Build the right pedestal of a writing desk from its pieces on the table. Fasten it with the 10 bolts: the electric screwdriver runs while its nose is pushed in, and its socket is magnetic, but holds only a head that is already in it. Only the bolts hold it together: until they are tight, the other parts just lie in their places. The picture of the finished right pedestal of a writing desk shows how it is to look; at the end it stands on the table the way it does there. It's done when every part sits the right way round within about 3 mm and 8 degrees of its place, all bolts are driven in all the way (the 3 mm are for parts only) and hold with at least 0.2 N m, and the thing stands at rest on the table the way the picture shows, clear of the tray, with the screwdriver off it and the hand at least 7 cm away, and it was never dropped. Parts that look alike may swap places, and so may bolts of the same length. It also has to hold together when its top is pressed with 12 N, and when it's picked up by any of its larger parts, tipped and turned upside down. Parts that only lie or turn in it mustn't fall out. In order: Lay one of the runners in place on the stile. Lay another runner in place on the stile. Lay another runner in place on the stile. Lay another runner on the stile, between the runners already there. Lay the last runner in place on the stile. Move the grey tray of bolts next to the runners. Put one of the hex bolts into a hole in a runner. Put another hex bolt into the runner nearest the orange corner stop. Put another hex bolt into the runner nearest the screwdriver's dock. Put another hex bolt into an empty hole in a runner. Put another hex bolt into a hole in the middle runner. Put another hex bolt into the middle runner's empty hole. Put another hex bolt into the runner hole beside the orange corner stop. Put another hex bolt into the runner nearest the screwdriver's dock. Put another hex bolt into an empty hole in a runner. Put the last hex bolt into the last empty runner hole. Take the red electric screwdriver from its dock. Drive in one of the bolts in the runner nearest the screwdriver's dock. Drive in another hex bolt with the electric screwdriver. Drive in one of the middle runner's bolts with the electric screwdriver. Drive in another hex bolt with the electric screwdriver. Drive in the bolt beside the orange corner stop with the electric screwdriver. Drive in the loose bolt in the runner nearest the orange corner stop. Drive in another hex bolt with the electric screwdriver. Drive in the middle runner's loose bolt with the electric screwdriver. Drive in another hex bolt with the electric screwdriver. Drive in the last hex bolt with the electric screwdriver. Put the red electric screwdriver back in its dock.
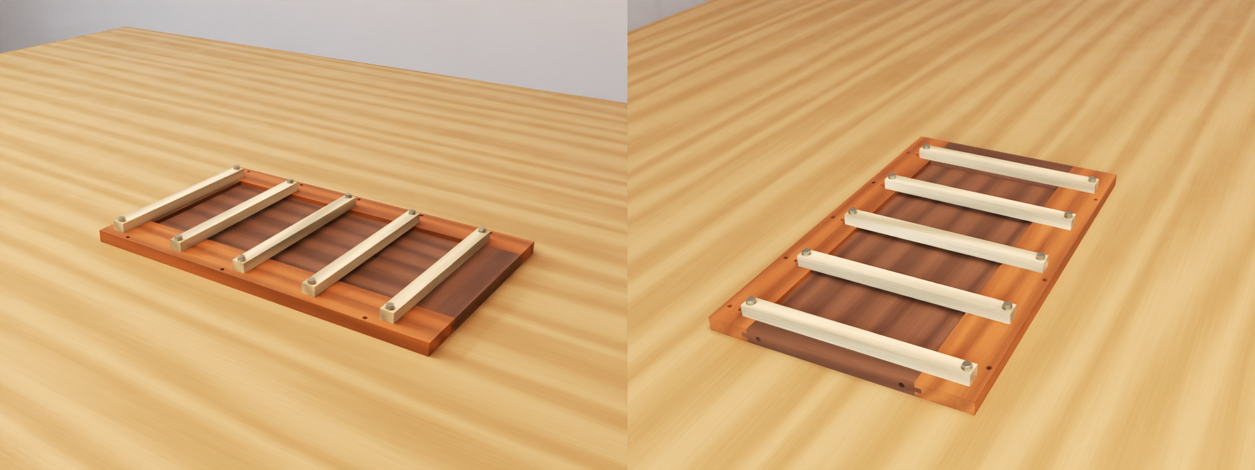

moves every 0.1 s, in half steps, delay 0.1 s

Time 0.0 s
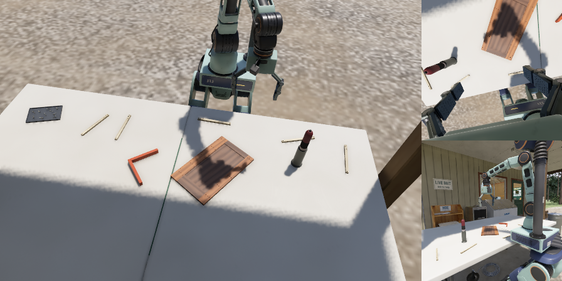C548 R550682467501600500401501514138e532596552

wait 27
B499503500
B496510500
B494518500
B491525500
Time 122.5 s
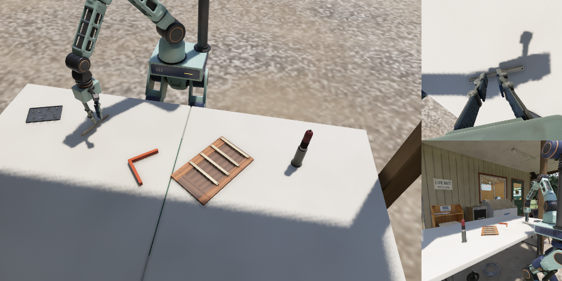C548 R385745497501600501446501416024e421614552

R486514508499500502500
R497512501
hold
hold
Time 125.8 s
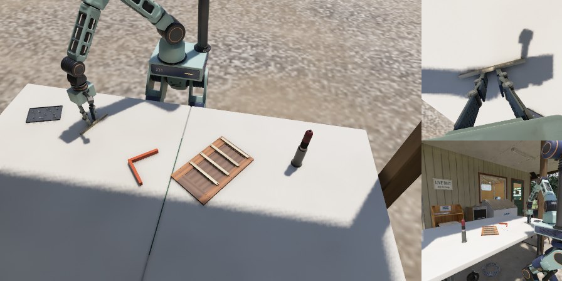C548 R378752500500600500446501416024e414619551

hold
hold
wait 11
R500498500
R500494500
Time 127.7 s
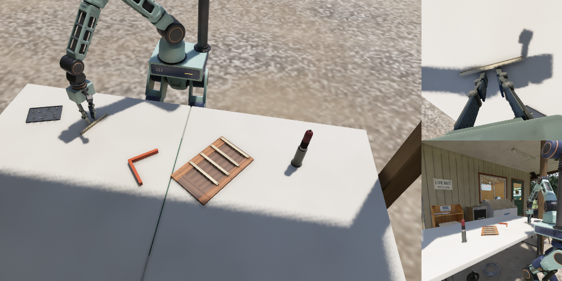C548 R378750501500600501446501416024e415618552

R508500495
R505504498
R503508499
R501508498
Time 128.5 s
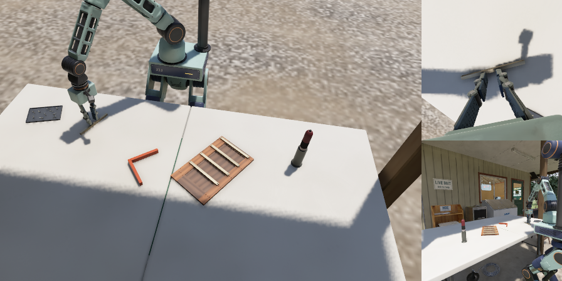C548 R379750500500600500446500416024e415618551

R488506508
R489506506
R492504505
R492500505
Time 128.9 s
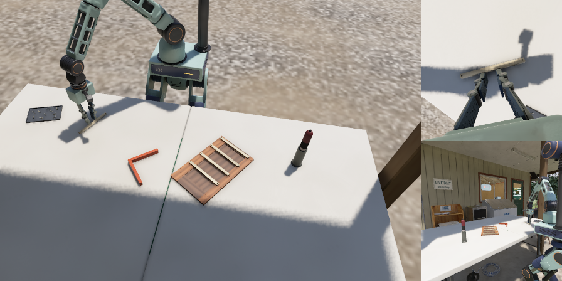C548 R377751501500600500446501416024e414619552

R492498505
R494498504
hold
hold
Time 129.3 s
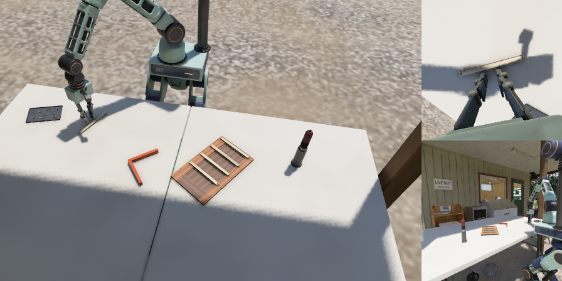C548 R375751502500600501446501416024e414619553

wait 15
R500498500
R500496500500504500500
R503494499500518500500
R503494497500536500500
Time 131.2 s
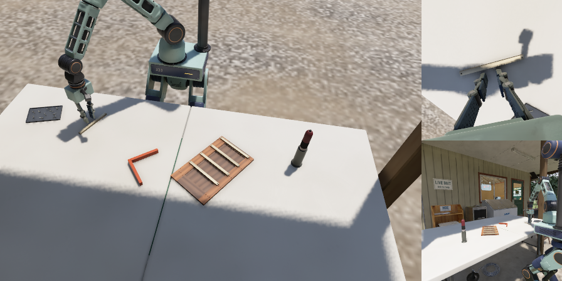C548 R375750502500600501446501416024e414619553

R504494495500552500500
R504498495500564500500
R507500492500572500500
R509500493500574500500
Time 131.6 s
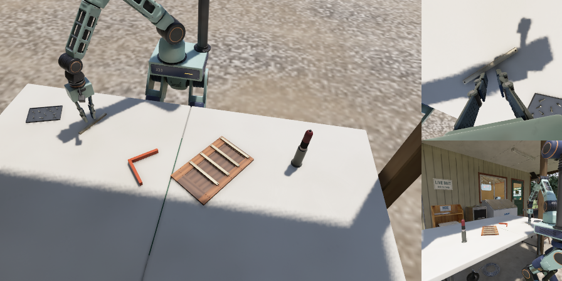C548 R376749501500600500419500441024e417617550

R509500493500574500500
R507500492500574500500
R507500492500574500500
R507500494500574500500
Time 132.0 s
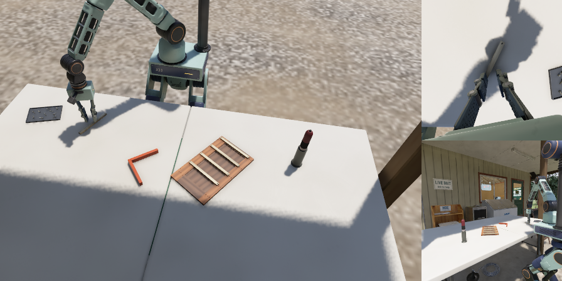C548 R377749500501600500400501493024e421617546

R506500496500570500500
R507502494500562500500
R504508495500544500500
R503516499502524501500
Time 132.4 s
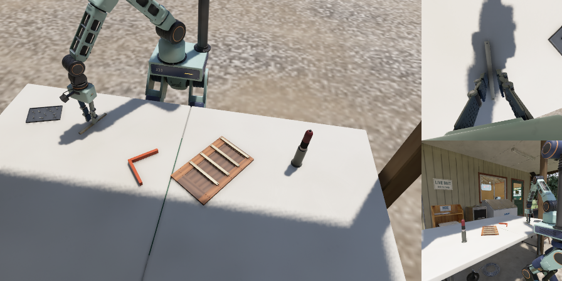C548 R378749499501600499410501543024e426617542

R500516500500510500500
R500512500
hold
R500502500
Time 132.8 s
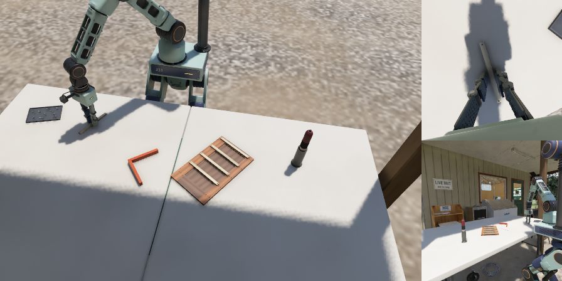C548 R378752499501600499416501554024e425618540

hold
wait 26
R500500500500500500476
hold
hold
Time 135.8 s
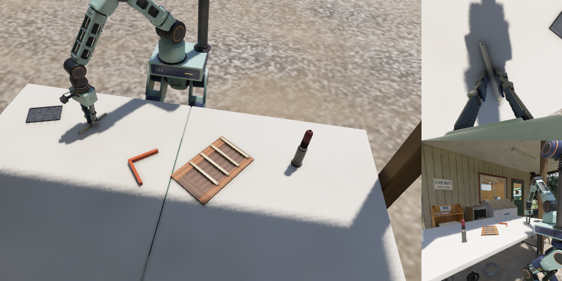C548 R378753499501600499415501553022e425618540

hold
hold
hold
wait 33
R500496500
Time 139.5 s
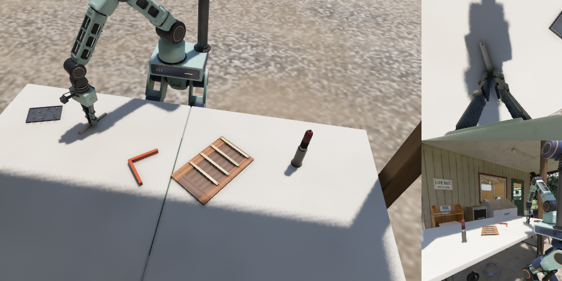C548 R378753499501600499415501553010e425618540

R500490500
R502480501
R503468499
R513464490500496500500
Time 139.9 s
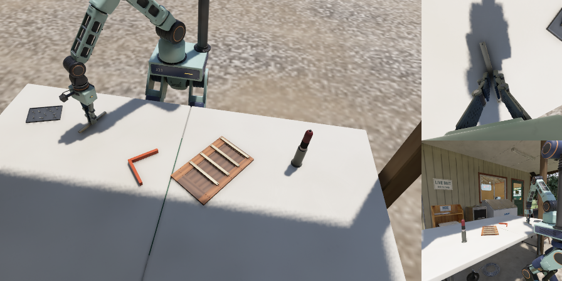C548 R378750499501600499415501553010e426617540

R528470479500490500500
R548480465502484501500
R565486454503478499500
R576494448501474498500
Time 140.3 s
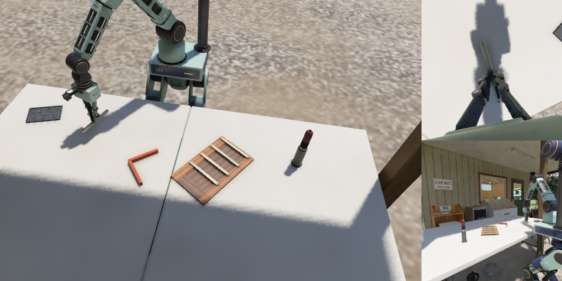C548 R386744494500600499411501545010e431614541

R579498445500472500500
R583500442500470500500
R586502439498470499500
R584504438498472499500
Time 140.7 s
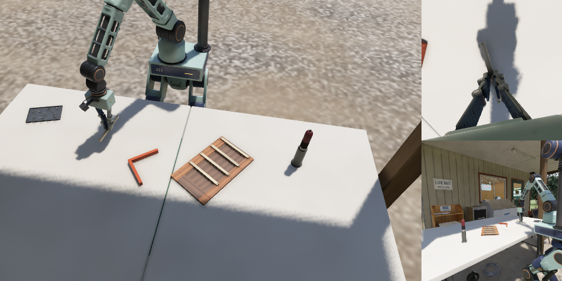C548 R404743481500600500403500525010e438613538

R584502438498472499500
R584500438500472500500
R585500441500470500500
R583500440500470500500
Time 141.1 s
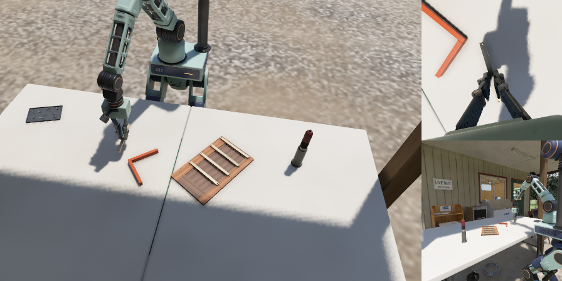C548 R422743468500600500400500504010e444615532

R583500440498472499500
R583500442498472499500
R586500443500472500500
R588500444500470500500
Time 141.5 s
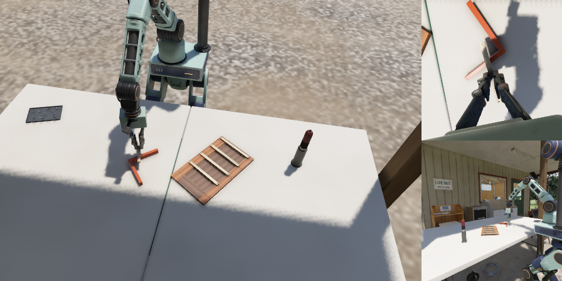C548 R441743455501600500402500482010e450619526

R585498447498472499500
R585496447498472499500
R586498445500470500500
R587500441500470500500
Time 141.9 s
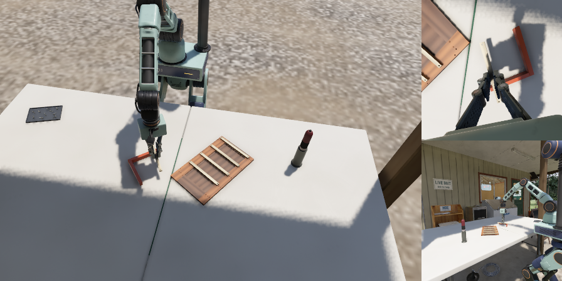C548 R460743443500600500408500461010e457624519

R586500439498472499500
R584500438498472499500
R583502440498472499500
R578504442498472499500
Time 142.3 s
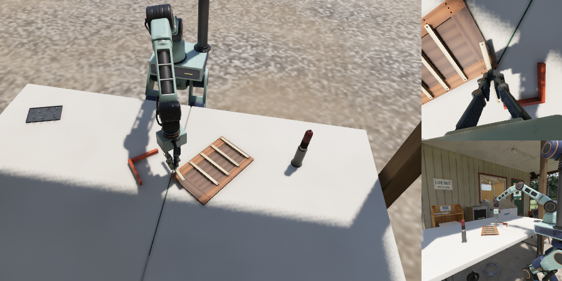C548 R479743430500600501418500442010e465634511

R571504444498474499500
R559510454498478499500
R543518467500484500500
R526522482498492499500
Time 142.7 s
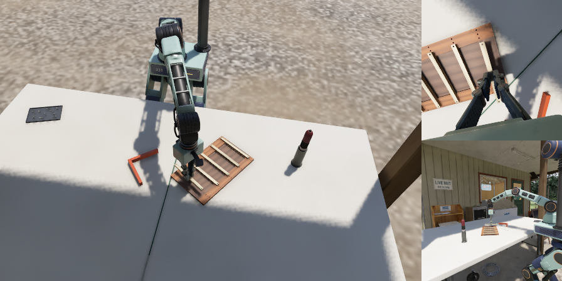C548 R494744419500600501430501428010e473648503

R512522492498496499500
R504516500
R502514501
hold
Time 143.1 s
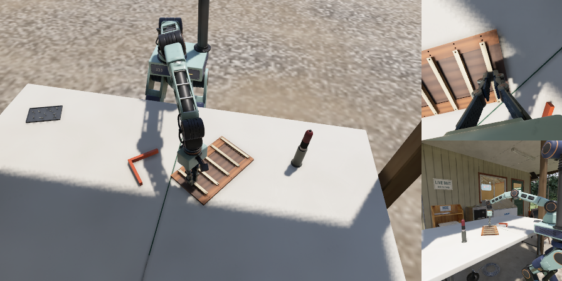C548 R496749418500600500432500426010e475654501

hold
hold
R500500500
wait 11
R500502500
R500504500
R500504500
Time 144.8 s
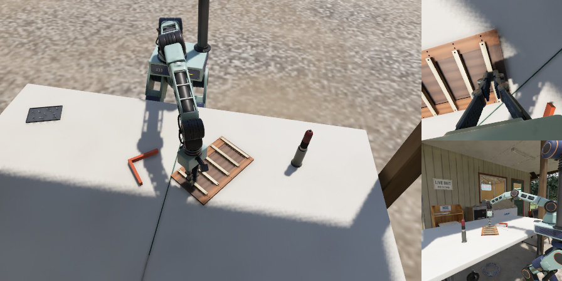C548 R496749418500600500432500426010e475654501

R500504500
R500504500
hold
hold
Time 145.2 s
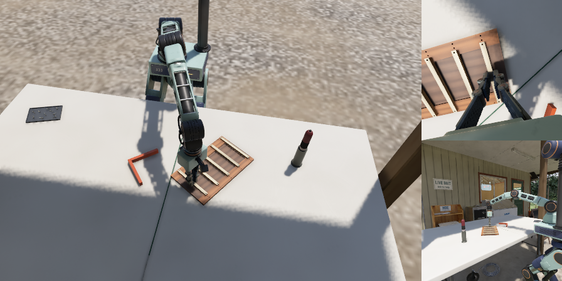C548 R496750418500600500432500426010e475654501

R500502500
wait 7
R500502500502500501514
R500502500502502501508
hold
hold
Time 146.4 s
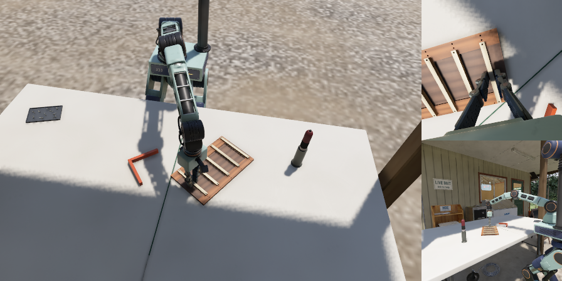C548 R496750418500600501432501427019e475655501

hold
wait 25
R500494500
R497486501
R490476505498502499500
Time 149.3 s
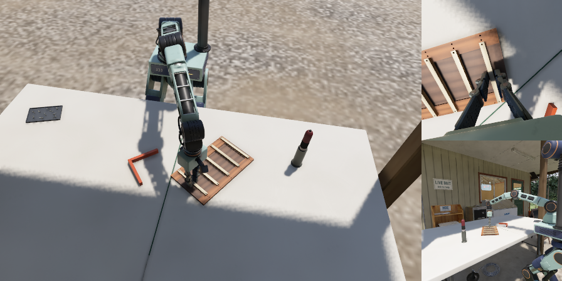C548 R496750418500600501432501427018e476655501

R478470513500508500540
R458470525500516500540
R438478532500522500540
R419486542500528500540
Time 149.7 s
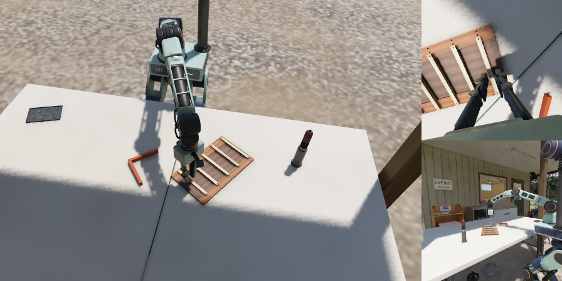C548 R491744421500600500427500431028e472647504

R413494548502532501540
R410498551503532499540
R408502548501532498540
R406502549500534500529
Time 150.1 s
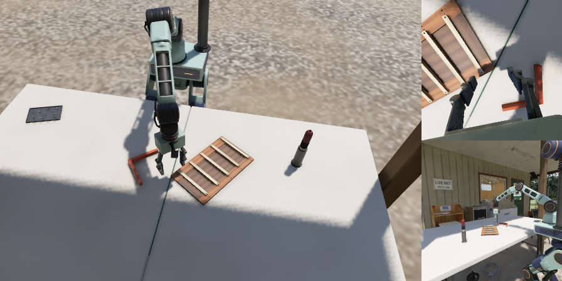C548 R473742430501600500414500449085e463634510

R408500550502534501500
R408498548502532501500
R407498547502532501500
R409498546502532501500
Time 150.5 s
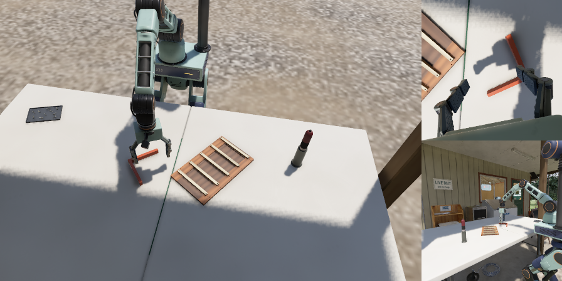C548 R452743441501600500404501472114e455627517

R411500547502532501500
R408500548500534500500
R408500550500534500500
R405500551502534501500
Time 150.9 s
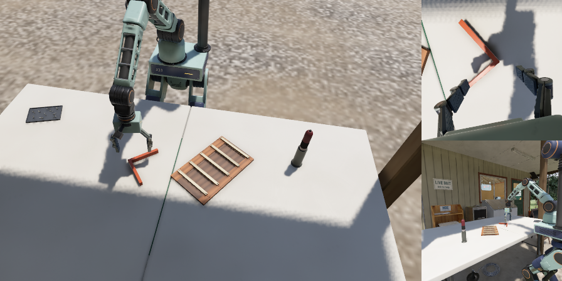C548 R432743451501600500400501497114e448622523

R409500553502532501500
R407500552500532500500
R408500550500532500500
R406502549502532501500e459502518
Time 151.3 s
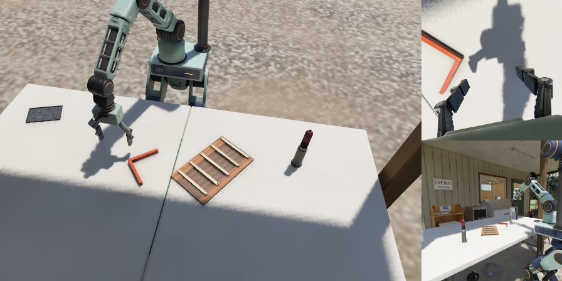C548 R411742463501600500402501522114e441620528

R407502546502532501500
R407502547500534500500
R410502549500534500500
R411500551500532500500
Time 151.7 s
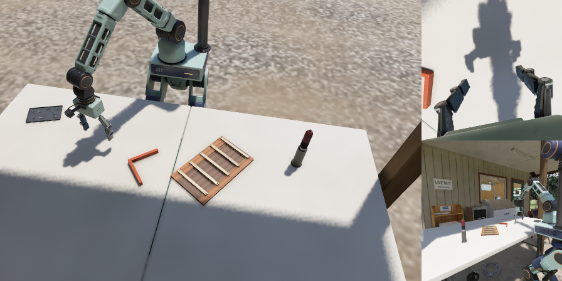C548 R391743473502600500411501545114e432621532

R411500551500532500500
R409502553502532501500
R410504551501532503500
R408502548499534502500
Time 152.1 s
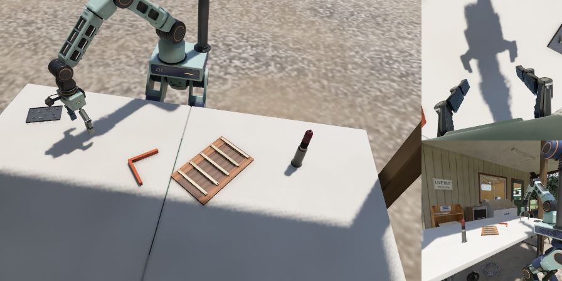C548 R371743485502600500425502566114e424623535

R409498546500534500500
R408500548500532500500
R410502549502532501500
R407500552501534503500
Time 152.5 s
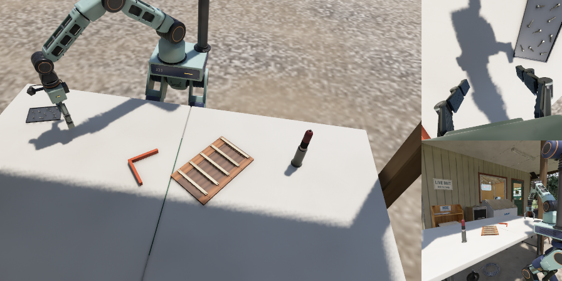C548 R351743496502600499443502582114e415628537

R408500548499532502500
R408500548500532500500
R414502544500530500500
R430510537499524502500
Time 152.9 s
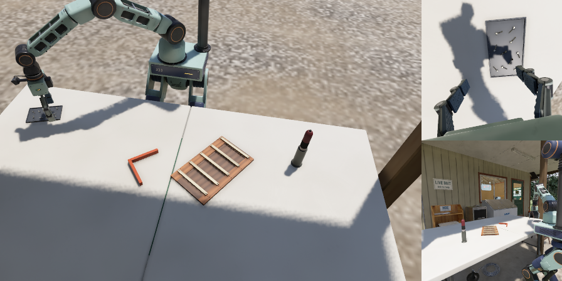C548 R331743507502600500465501594114e404637540

R451516526499518502500
R471518514
R487514506499504502500
hold
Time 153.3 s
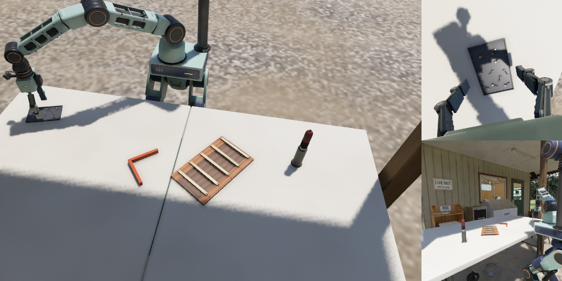C548 R320746513502600499479501598114e397645542

R500502500
hold
hold
hold
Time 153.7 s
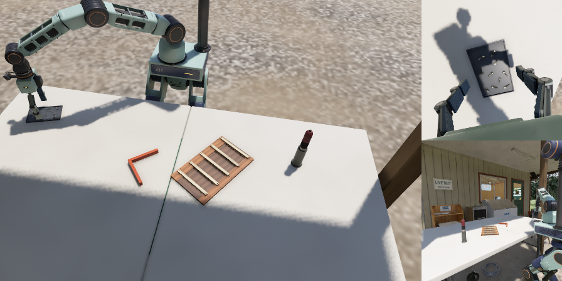C548 R320747513501600499479501598114e397646542

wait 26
R500506500
R502514501
R502524501
R500528500
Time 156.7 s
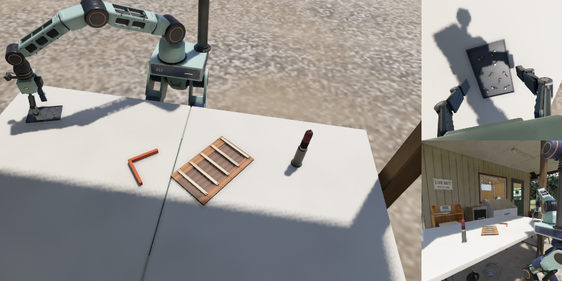C548 R320748513501600499479501598114e397646542

R499524502
R500518500
hold
hold
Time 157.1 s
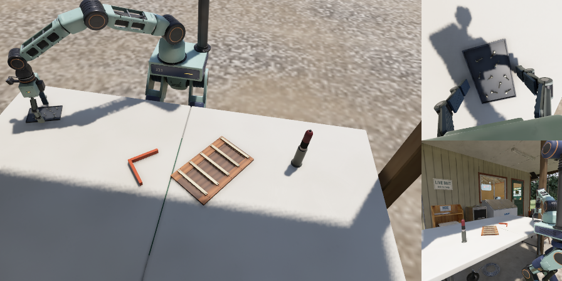C548 R320753513501600499479501598114e396648542

R500500500
hold
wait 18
R500500500502500501472
hold
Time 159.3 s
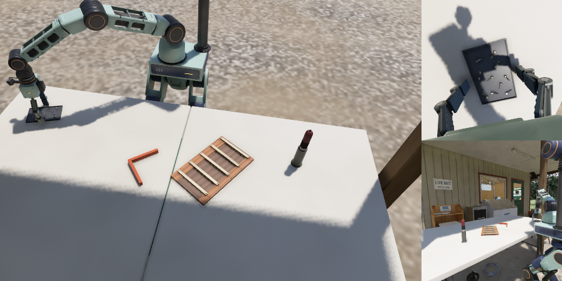C548 R320754513501600499479501598114e396648542

hold
hold
hold
hold
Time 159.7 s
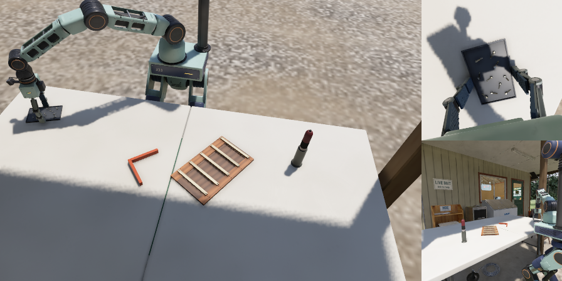C548 R320754514501600500480500598096e396649541

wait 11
R501498498
R501492498
R501482498
R500470500498500499500
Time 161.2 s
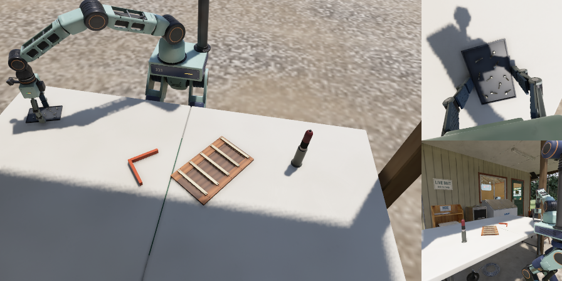C548 R320754513501600500480500598095e396648541

R497460503
R497454503
R500462500
R500474500
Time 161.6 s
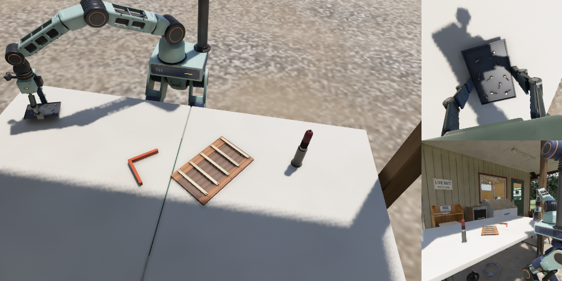C548 R320747514501600499480501598095e397646542

R500488500
R500492500
hold
hold
hold
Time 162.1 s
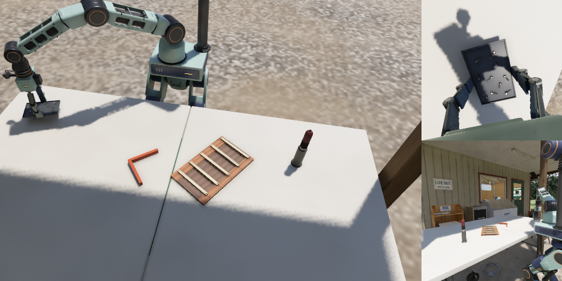C548 R320745513501600499480501598095e397645542

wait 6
B500503500
B501506500
B501510500
B501513500
R502492501 B502516500
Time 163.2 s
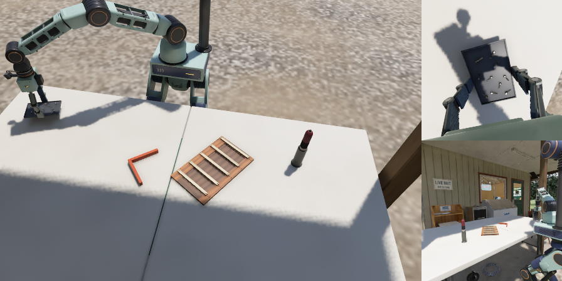C548 R322745513501600499480501598095e400644542

B502519500
B502522500
B503524500
B503527500
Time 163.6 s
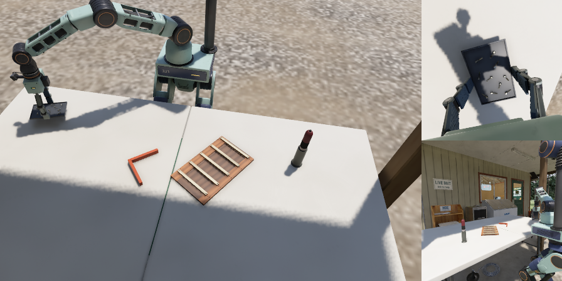C548 R330745511501600499480501598095e407644540

B503530500
B503532500
B504534500
B504535500
